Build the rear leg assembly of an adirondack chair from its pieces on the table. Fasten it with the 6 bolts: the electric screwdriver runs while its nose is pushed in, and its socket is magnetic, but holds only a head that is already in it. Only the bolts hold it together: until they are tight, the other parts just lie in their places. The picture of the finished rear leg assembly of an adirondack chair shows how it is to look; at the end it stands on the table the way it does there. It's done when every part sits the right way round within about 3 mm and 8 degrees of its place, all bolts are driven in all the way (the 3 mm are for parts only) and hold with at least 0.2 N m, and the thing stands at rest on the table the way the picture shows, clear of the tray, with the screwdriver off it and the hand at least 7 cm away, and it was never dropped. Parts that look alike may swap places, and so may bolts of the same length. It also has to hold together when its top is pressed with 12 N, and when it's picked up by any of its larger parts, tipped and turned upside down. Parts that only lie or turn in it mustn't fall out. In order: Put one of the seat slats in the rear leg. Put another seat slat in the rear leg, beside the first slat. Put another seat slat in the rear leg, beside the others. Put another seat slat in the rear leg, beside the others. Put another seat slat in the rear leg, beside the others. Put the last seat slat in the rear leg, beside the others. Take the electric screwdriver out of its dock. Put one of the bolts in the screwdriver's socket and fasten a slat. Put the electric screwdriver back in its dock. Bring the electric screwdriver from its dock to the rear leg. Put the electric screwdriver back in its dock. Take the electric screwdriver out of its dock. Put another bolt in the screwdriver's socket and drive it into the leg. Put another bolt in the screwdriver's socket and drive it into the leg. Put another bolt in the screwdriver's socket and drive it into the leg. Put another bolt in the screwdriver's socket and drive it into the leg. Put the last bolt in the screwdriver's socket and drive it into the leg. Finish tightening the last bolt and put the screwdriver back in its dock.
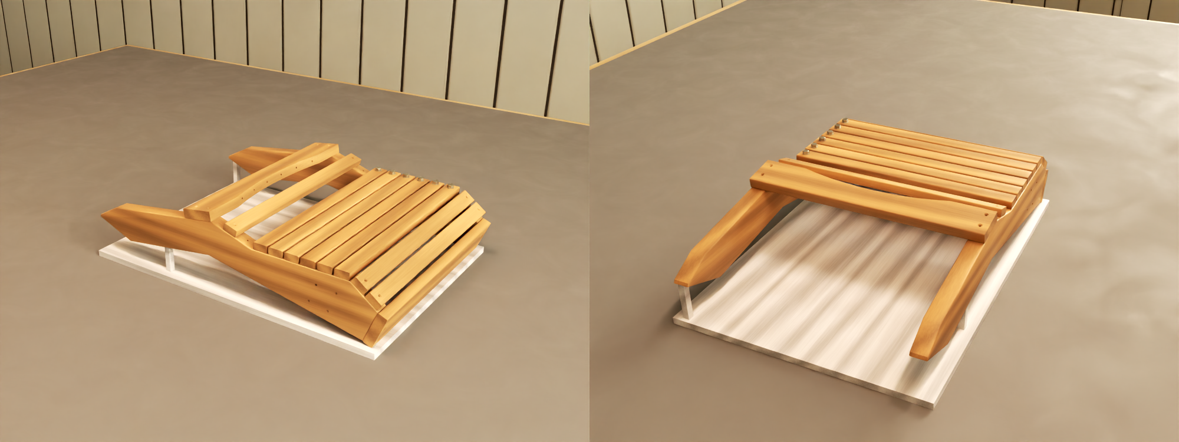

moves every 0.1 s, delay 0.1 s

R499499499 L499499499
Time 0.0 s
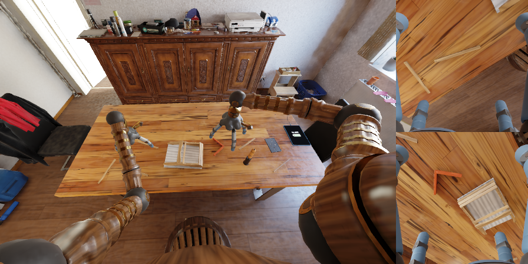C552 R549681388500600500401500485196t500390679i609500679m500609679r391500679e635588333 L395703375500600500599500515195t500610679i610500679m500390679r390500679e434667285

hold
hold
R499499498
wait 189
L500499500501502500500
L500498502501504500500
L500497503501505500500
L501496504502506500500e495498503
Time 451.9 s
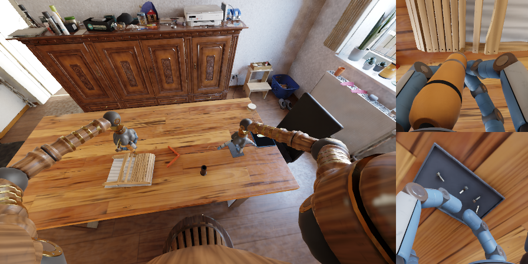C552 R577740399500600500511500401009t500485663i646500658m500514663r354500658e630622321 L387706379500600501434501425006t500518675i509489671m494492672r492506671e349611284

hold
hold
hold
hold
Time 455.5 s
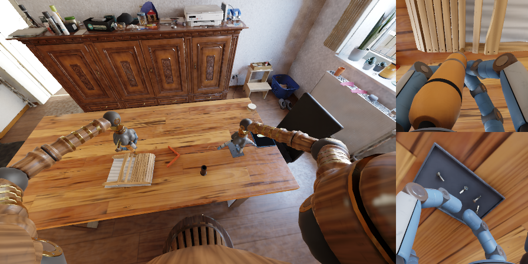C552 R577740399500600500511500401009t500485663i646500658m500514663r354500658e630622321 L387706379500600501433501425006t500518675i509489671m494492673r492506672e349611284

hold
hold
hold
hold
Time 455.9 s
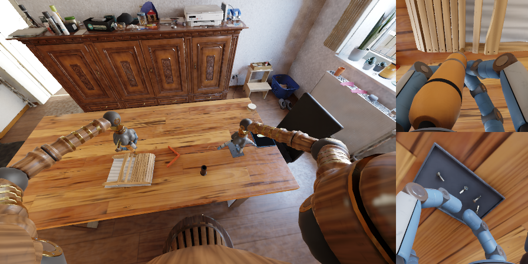C552 R577740399500600500511500401009t500485663i646500658m500514663r354500658e630622321 L387706379500600501433501425006t500518675i509489671m494492673r492506672e349611284

hold
hold
hold
hold
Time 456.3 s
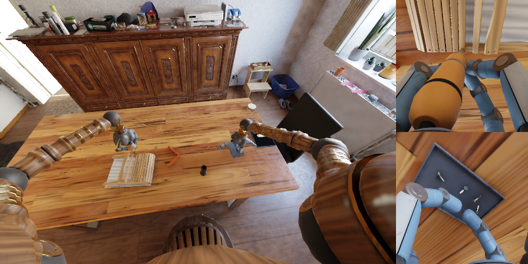C552 R577740399500600500511500401009t500485663i646500658m500514663r354500658e630622321 L387706379500600501433501425006t500518675i509489671m494492673r492506672e349611284

hold
hold
hold
hold
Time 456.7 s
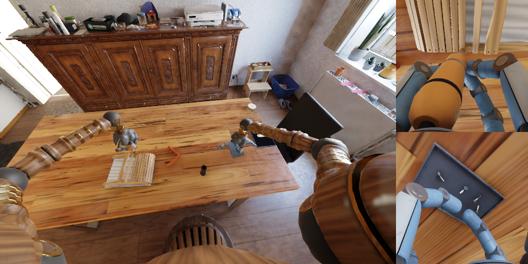C552 R577740399500600500511500401009t500485663i646500658m500514663r354500658e630622321 L387706379500600501433501425006t500518675i509489671m494492673r492506672e349611284

hold
hold
hold
hold
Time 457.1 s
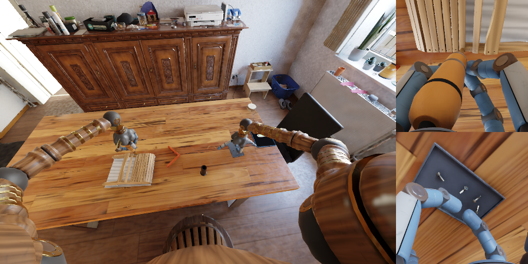C552 R577740399500600500511500401009t500485663i646500658m500514663r354500658e630622321 L387706379500600501433501425006t500518675i509489671m494492673r492506672e349611284

hold
hold
hold
hold
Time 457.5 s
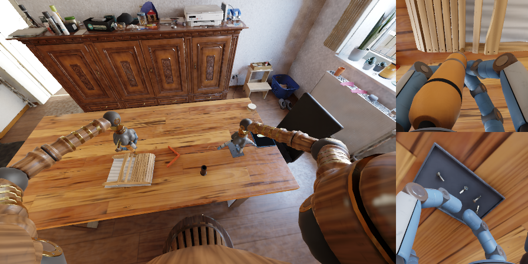C552 R577740399500600500511500401009t500485663i646500658m500514663r354500658e630622321 L387706379500600501433501425006t500518675i509489671m494492673r492506672e349611284

hold
hold
hold
hold
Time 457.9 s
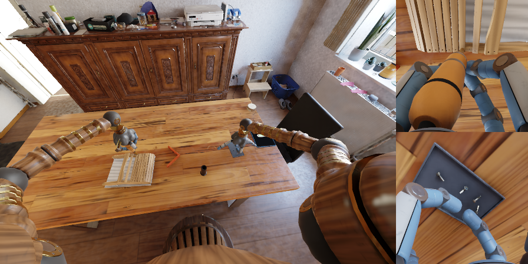C552 R577740399500600500511500401009t500485663i646500658m500514663r354500658e630622321 L387706379500600501433501425006t500518675i509489671m494492673r492506672e349611284

hold
hold
hold
hold
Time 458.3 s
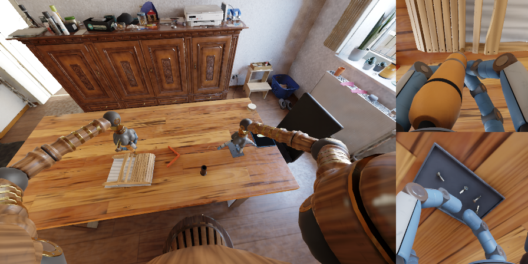C552 R577740399500600500511500401009t500485663i646500658m500514663r354500658e630622321 L387706379500600501433501425006t500518675i509489671m494492673r492506672e349611284

hold
hold
hold
hold
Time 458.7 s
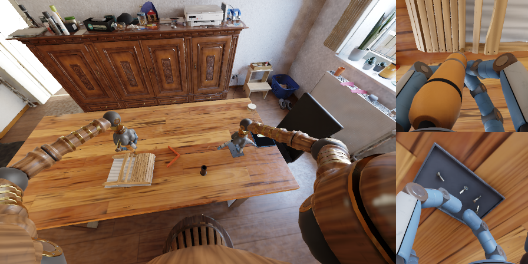C552 R577740399500600500511500401009t500485663i646500658m500514663r354500658e630622321 L387706379500600501433501425006t500518675i509489671m494492673r492506672e349611284

hold
hold
hold
hold
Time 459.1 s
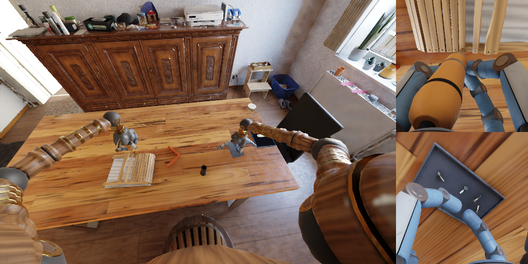C552 R577740399500600500511500401009t500485663i646500658m500514663r354500658e630622321 L387706379500600501433501425006t500518675i509489671m494492673r492506672e349611284

hold
hold
hold
hold
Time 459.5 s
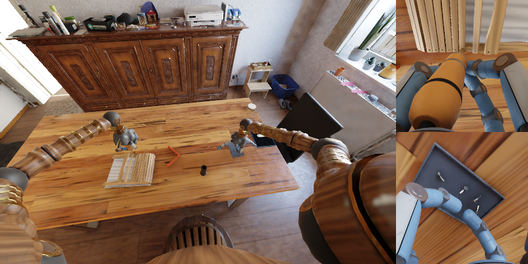C552 R577740399500600500511500401009t500485663i646500658m500514663r354500658e630622321 L387706379500600501433501425006t500518675i509489671m494492673r492506672e349611284

hold
hold
hold
hold
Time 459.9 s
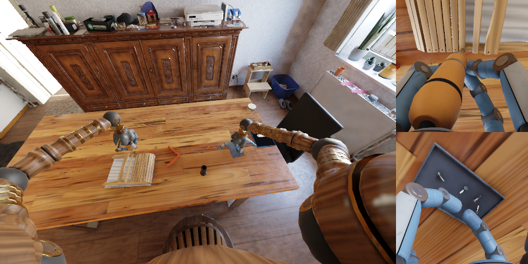C552 R577740399500600500511500401009t500485663i646500658m500514663r354500658e630622321 L387706379500600501433501425006t500518675i509489671m494492673r492506672e349611284

hold
hold
hold
hold
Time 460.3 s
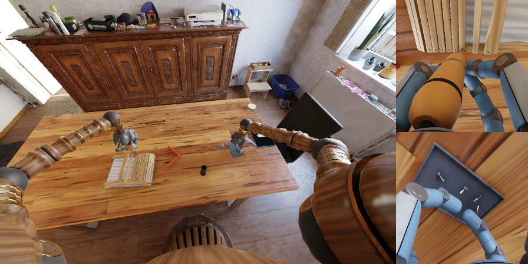C552 R577740399500600500511500401009t500485663i646500658m500514663r354500658e630622321 L387706379500600501433501425006t500518675i509489671m494492673r492506672e349611284

hold
hold
hold
hold
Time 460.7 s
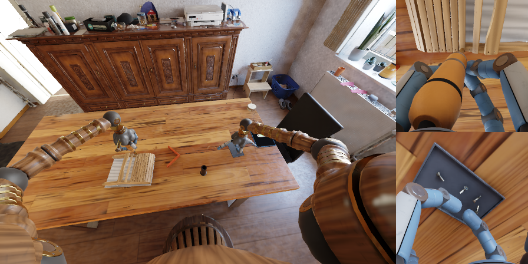C552 R577740399500600500511500401009t500485663i646500658m500514663r354500658e630622321 L387706379500600501433501425006t500518675i509489671m494492673r492506672e349611284

hold
hold
hold
hold
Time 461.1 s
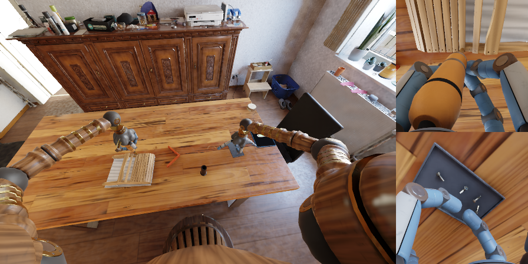C552 R577740399500600500511500401009t500485663i646500658m500514663r354500658e630622321 L387706379500600501433501425006t500518675i509489671m494492673r492506672e349611284

hold
hold
hold
hold
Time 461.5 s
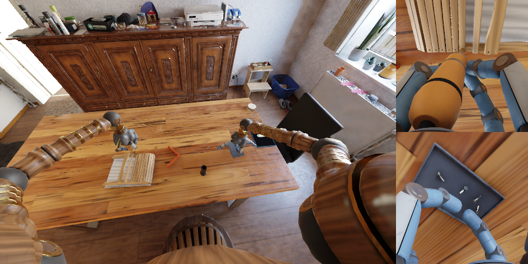C552 R577740399500600500511500401009t500485663i646500658m500514663r354500658e630622321 L387706379500600501433501425006t500518675i509489671m494492673r492506672e349611284

hold
hold
hold
hold
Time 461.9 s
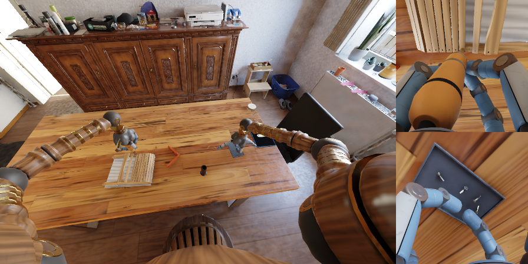C552 R577740399500600500511500401009t500485663i646500658m500514663r354500658e630622321 L387706379500600501433501425006t500518675i509489671m494492673r492506672e349611284

hold
hold
hold
hold
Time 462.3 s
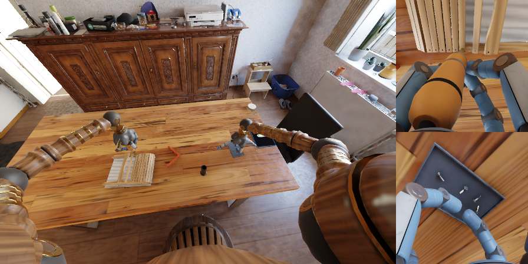C552 R577740399500600500511500401009t500485663i646500658m500514663r354500658e630622321 L387706379500600501433501425006t500518675i509489671m494492673r492506672e349611284

hold
hold
hold
hold
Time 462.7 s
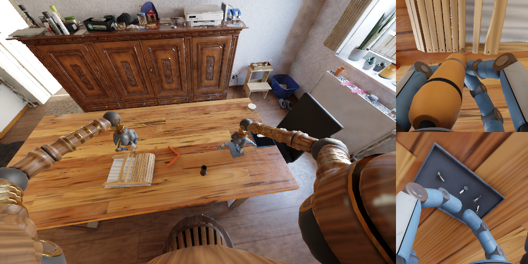C552 R577740399500600500511500401009t500485663i646500658m500514663r354500658e630622321 L387706379500600501433501425006t500518675i509489671m494492673r492506672e349611284

hold
hold
hold
hold
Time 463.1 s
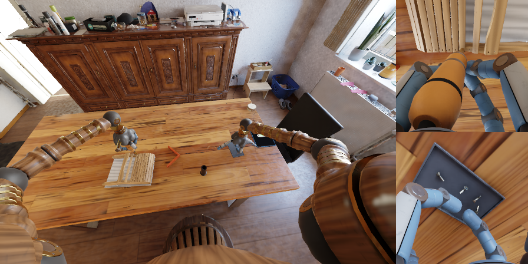C552 R577740399500600500511500401009t500485663i646500658m500514663r354500658e630622321 L387706379500600501433501425006t500518675i509489671m494492673r492506672e349611284

hold
hold
hold
hold
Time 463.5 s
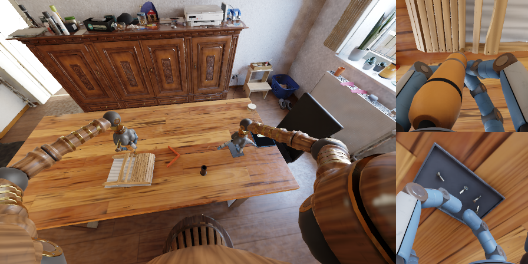C552 R577740399500600500511500401009t500485663i646500658m500514663r354500658e630622321 L387706379500600501433501425006t500518675i509489671m494492673r492506672e349611284

hold
hold
hold
hold
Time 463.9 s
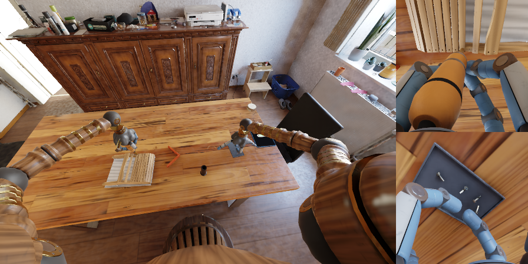C552 R577740399500600500511500401009t500485663i646500658m500514663r354500658e630622321 L387706379500600501433501425006t500518675i509489671m494492673r492506672e349611284

hold
hold
hold
hold
